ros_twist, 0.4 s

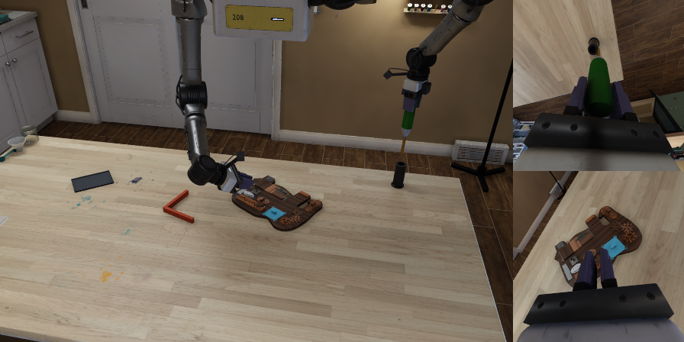R 261 -3 916, -51 71 -49, 85 50 -15, 10. L -82 512 1087, -1 -1 -100, -89 46 1, 37. Base. Camera 1522 300 1780, -83 -18 -53, -21 98 0

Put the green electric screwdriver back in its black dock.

right_twist: {linear: {x: 0.000, y: 0.000, z: 0.000}, angular: {x: 0.00, y: 0.00, z: 0.00}}
right_gripper: {position: 0.010}
left_twist: {linear: {x: 0.036, y: 0.005, z: -0.026}, angular: {x: 0.00, y: 0.00, z: 0.00}}
left_gripper: {position: 0.000}
cmd_vel: {linear: {x: 0.000, y: 0.000}, angular: {z: 0.000}}
